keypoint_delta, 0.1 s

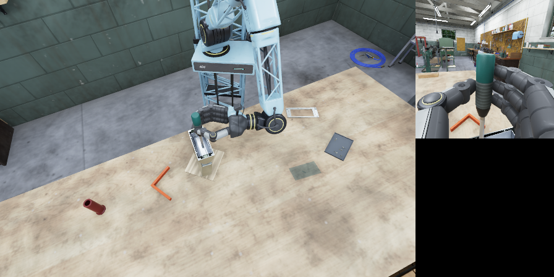R -90 601 479, -100 -6 -4, -4 0 100, 25, tips 0 -25 175, 30 23 178, 0 23 177, -30 23 178. Base. Camera 970, -8 82 56, 100 10 0

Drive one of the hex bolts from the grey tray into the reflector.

R500517500500497514501497485t500522491i500489496m500487496r500488496 B500500500
